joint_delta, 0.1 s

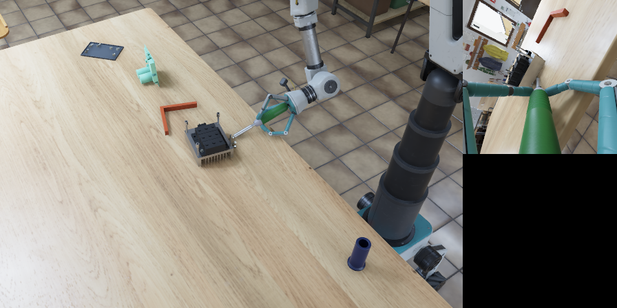R joints 26 63 -116 91 -63 -80 -24, 374 -394 27, 94 -15 -32, -31 7 -95, 21, tips 0 -18 165, 14 8 166, -15 8 166. Torso joints 489. Base. Camera 1102 575 1141, -38 -58 -72, -84 54 1

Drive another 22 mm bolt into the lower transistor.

R501501500504502502497485t500518489i485492490m521483483 B500500500
